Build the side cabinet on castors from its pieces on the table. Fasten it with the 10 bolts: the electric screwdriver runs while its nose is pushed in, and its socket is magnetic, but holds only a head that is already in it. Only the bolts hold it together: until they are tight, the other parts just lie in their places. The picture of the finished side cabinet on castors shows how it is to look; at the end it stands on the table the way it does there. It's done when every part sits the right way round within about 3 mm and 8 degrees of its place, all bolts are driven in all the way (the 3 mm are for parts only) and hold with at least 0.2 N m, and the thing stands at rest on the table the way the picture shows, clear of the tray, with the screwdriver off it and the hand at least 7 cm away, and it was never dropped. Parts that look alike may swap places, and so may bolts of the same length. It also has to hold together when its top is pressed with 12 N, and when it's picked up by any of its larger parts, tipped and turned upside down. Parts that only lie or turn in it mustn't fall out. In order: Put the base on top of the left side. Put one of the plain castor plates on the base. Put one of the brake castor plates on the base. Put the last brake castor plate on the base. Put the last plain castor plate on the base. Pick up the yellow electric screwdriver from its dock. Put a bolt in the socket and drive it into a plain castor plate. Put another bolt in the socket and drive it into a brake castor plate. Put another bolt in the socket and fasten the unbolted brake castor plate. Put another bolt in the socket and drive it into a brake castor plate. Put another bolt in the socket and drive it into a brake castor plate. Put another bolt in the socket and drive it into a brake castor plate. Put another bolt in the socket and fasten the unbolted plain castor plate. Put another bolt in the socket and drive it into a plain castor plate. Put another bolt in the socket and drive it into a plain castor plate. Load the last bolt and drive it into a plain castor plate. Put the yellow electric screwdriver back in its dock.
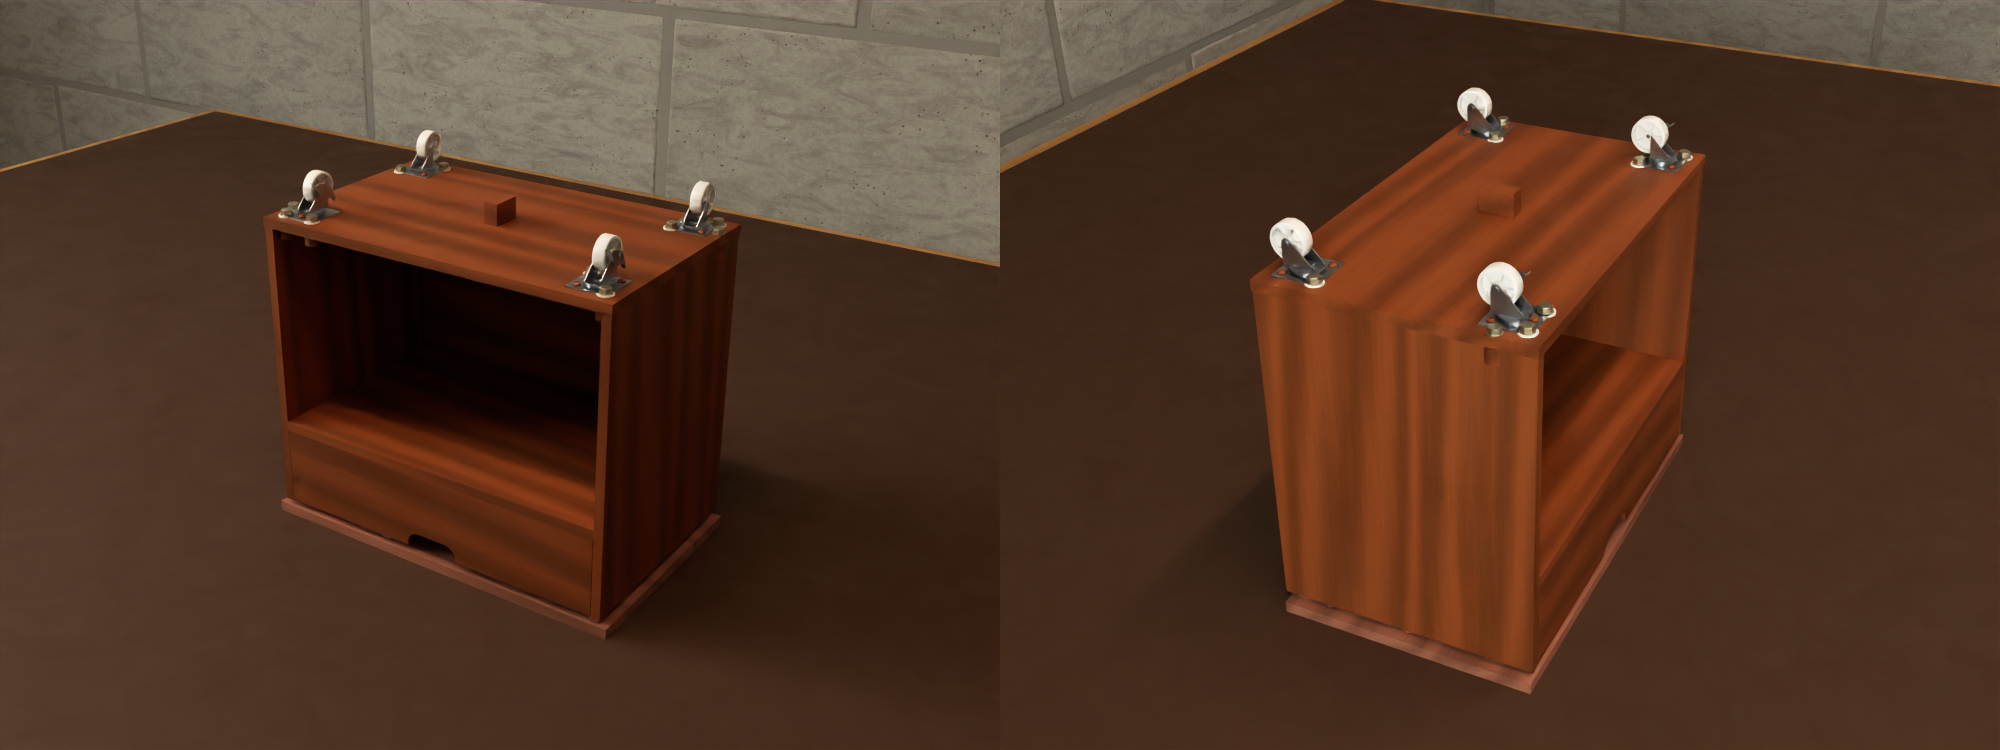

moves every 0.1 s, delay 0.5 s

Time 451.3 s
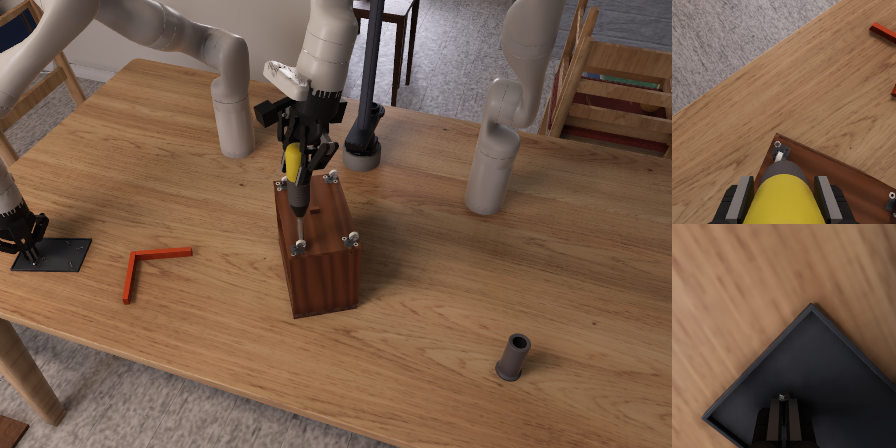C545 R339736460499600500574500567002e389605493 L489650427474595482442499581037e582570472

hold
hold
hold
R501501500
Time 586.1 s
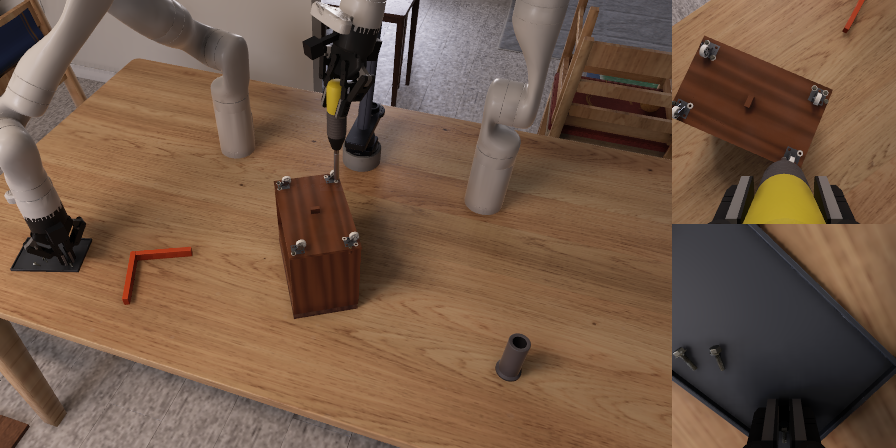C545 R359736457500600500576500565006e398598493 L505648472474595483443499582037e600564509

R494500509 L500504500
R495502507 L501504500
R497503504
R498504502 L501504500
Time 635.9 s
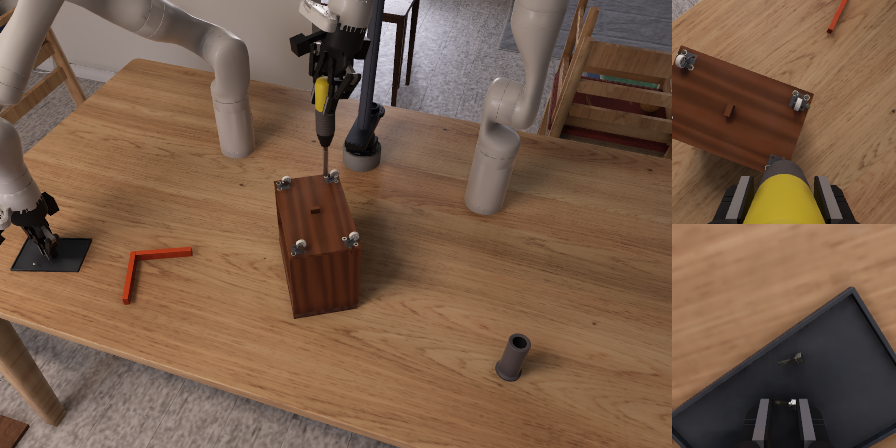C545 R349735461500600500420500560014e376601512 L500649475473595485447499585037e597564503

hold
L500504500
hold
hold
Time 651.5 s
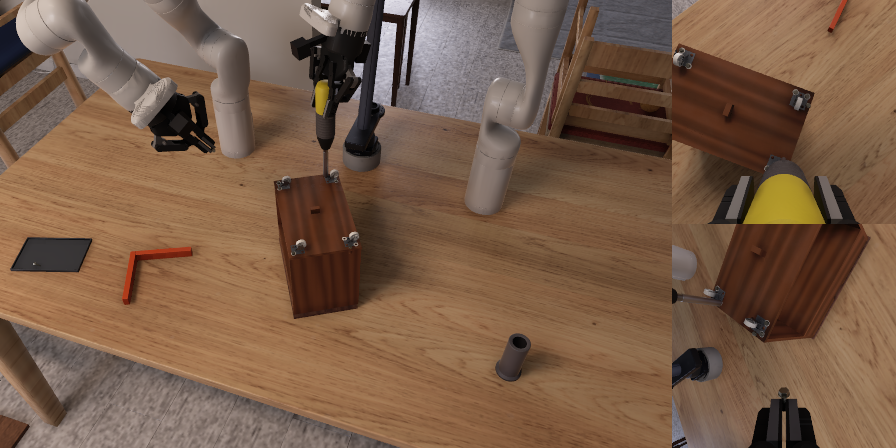C545 R447661460551584520436553443002e399580521 L500651475473595484447499585037e598564504

R538526501482478487500
R534530502482479487500
R531531502483480487500
R524530501485484489500
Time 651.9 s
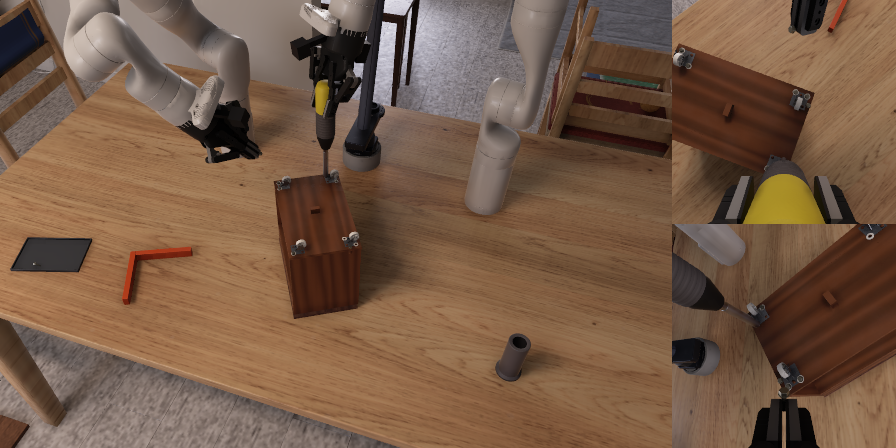C545 R469667461559577523478543412002e395585514 L500651475473595484447499585037e598564504

R516526500489489492500
R507520499494495496500
R501513499
R499508499
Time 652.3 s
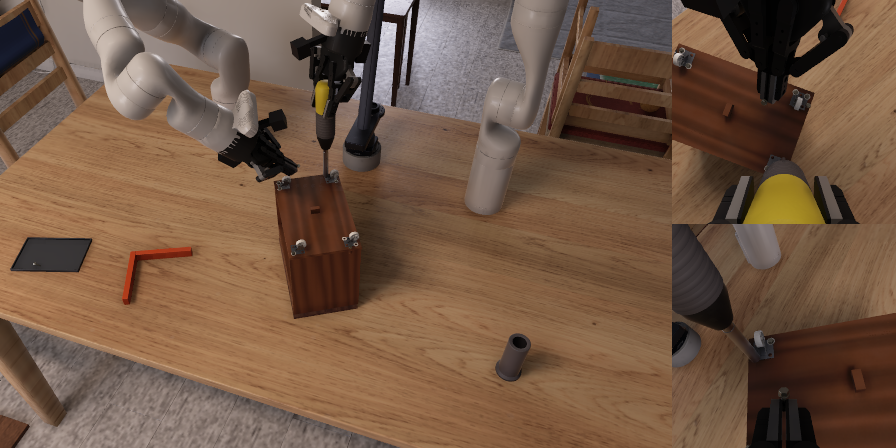C545 R485678462565571526518520404002e390597502 L500651475473595484447499585037e598564504

hold
R499502500500500500500
hold
hold
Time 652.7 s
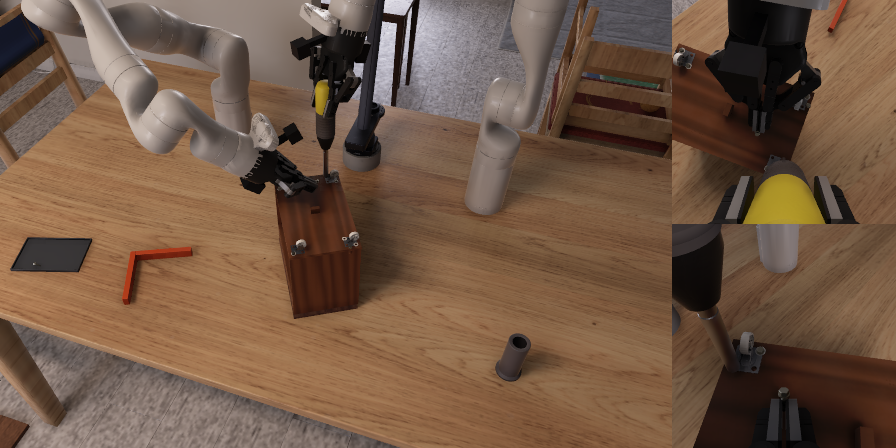C545 R493689462569567527536501407002e386608493 L500651475473595484447499585037e598564504

hold
hold
hold
hold
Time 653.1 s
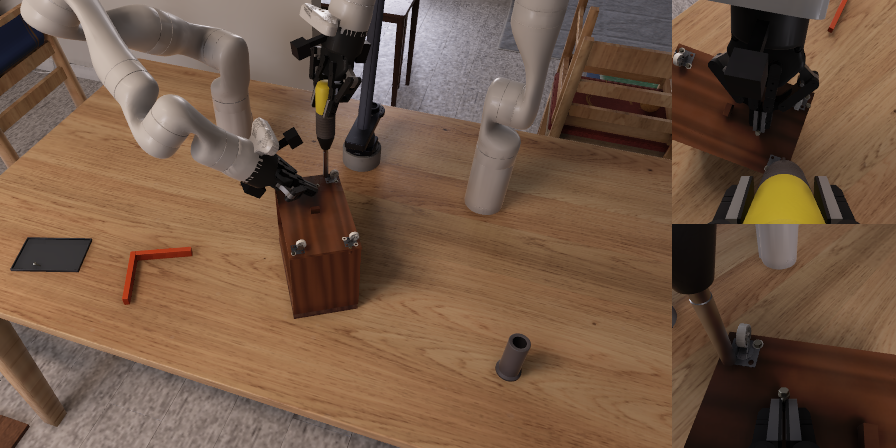C545 R493690462570567527536500407002e385609493 L500651475473595484447499585037e598564504

hold
hold
hold
hold
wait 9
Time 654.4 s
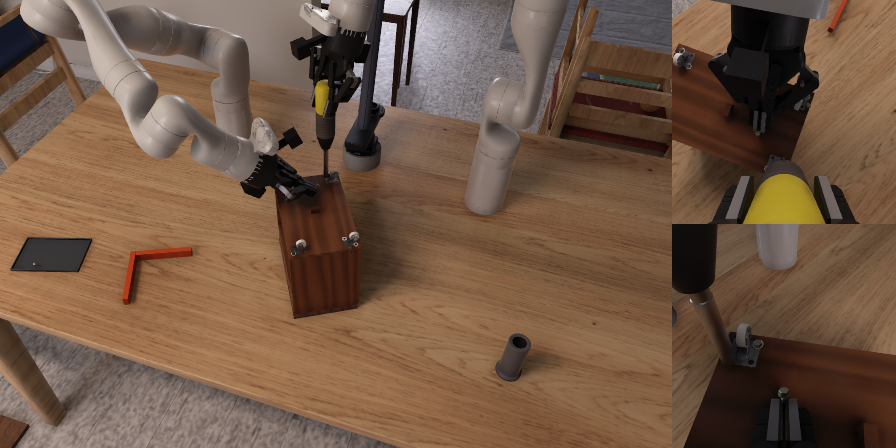C545 R493690462570566527536500407002e385609492 L500651475473595484447499585037e598564504

hold
hold
hold
hold
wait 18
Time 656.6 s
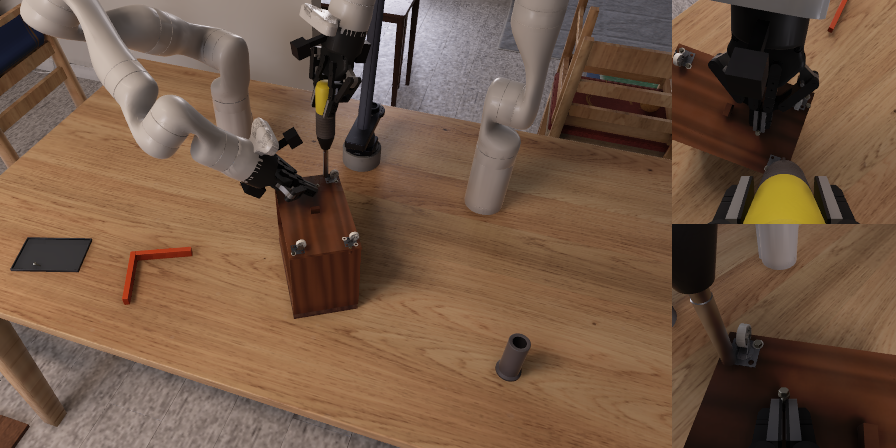C545 R493690462570566527536500407002e385609492 L500651475473595484447499585037e598564504

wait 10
L501502500
L501500500
L501497499
L501493499
L500486499
R500501500 L500481500499499499500
L500488500
R499498500500501500500 L499497500500500500500
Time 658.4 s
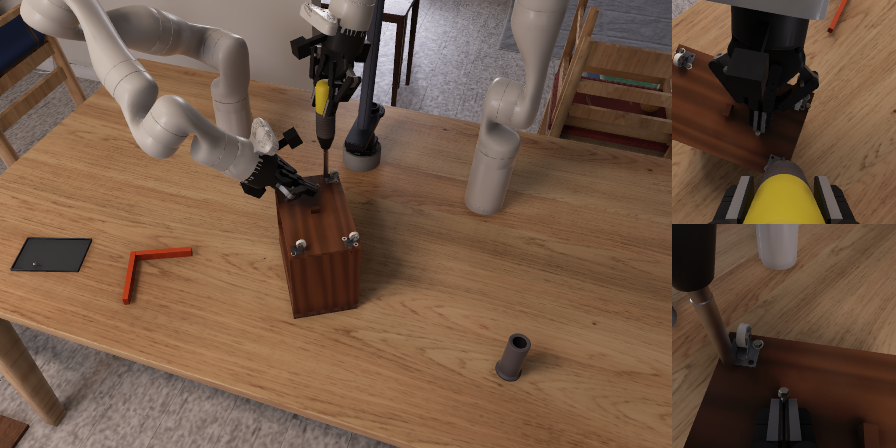C545 R493690462570566527536500407002e385609492 L500650475473595484447499585037e598564504

R497493499500502499500
R494488497501505496500 L500494497500499502500
R487483494501510492500 L500482491500496505500
R479482491502515488500 L499472483501492509500
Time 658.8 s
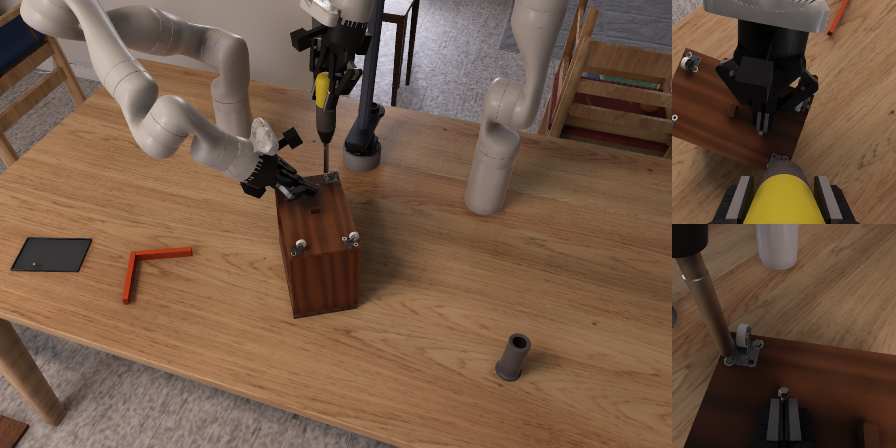C545 R493690462570566527536500407002e385609492 L500646475473595484447499585037e598564504

R471484488503518485500 L497471473502488513500
R471488488503517484500 L496478466502487516500
R477492490502513488500 L494486465502488516500
R487496494501508493505 L495494470502490513500
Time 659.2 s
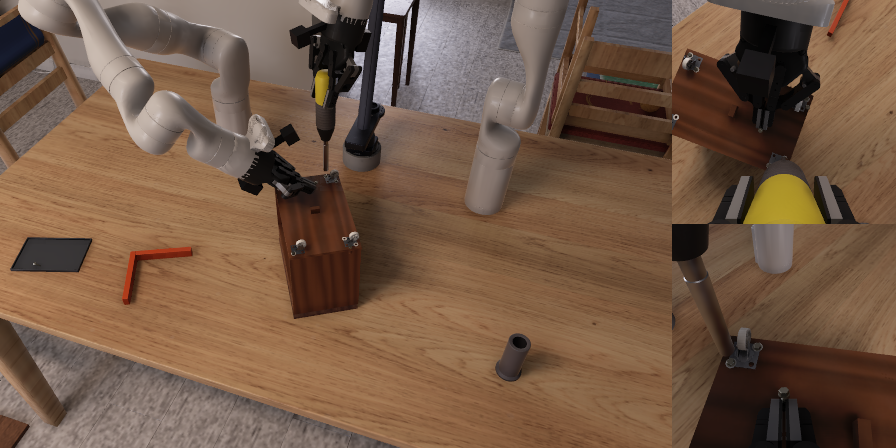C545 R492688462572565525533500406002e383608495 L500645475473595484446499584037e598564505

R494498497 L496498479501492509500
L497500489501495506500
L498500496
hold
